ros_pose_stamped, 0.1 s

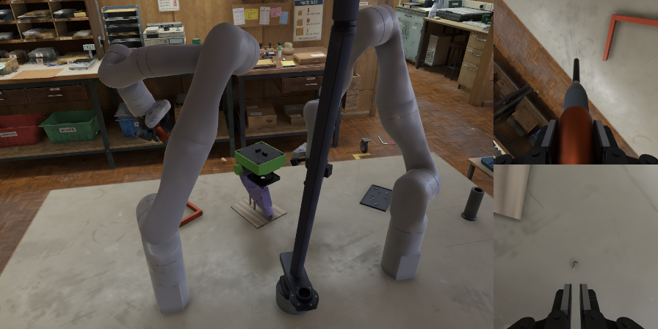R 377 -170 84, 0 0 -100, 71 -71 0, 8. L 428 340 343, 54 -17 -82, -56 66 -50, 34. Camera -644 199 813, 86 -11 -50, -14 -99 -3
right_pose: {position: {x: 0.3766, y: -0.1700, z: 0.0839}, orientation: {x: 0.924, y: 0.383, z: -0.002, w: 0.000}}
right_gripper: {position: 0.0080}
left_pose: {position: {x: 0.4280, y: 0.3395, z: 0.3430}, orientation: {x: -0.368, y: 0.881, z: -0.190, w: 0.227}}
left_gripper: {position: 0.0343}

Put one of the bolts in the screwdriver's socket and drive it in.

right_pose: {position: {x: 0.3767, y: -0.1700, z: 0.0839}, orientation: {x: 0.923, y: 0.384, z: -0.001, w: 0.000}}
right_gripper: {position: 0.0090}
left_pose: {position: {x: 0.4290, y: 0.3498, z: 0.3329}, orientation: {x: -0.383, y: 0.874, z: -0.185, w: 0.234}}
left_gripper: {position: 0.0000}
